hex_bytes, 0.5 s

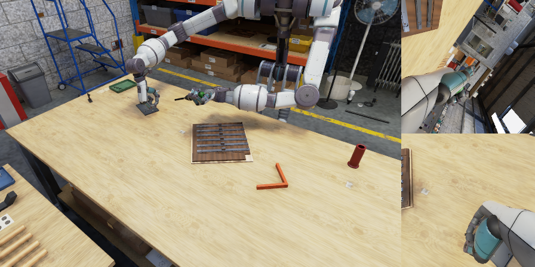R -280 771 1343, 57 73 38, -41 66 -63, 0, tips 24 49 133, 28 65 135, 9 55 84. L -54 546 1114, -52 -83 -21, 39 -45 80, 0, tips 85 -117 98, 31 -58 98, 7 -52 91. Base. Camera 844, -2 60 80, 100 3 0

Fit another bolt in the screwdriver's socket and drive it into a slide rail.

83B7EF80B85282D851FFF800800800800800800800800800800800800800800800FFF800800800800800800800800800800800800
